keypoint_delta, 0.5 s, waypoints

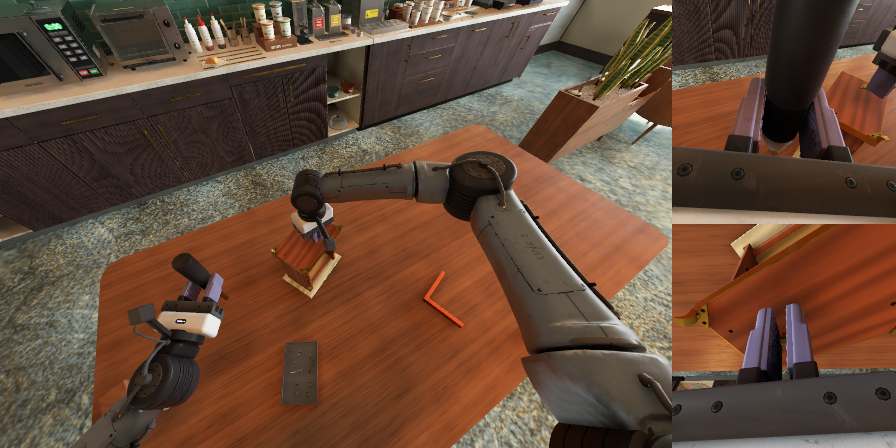R -59 535 353, 0 100 1, -79 1 -61, 9. L -273 457 183, 5 1 100, 100 0 -5, 30. Base. Head -27 54. Camera 766, 0 81 59, 100 0 0

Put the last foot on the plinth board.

R494498526501500478499500518 L500500500470499502530499499 B500500500 E500500
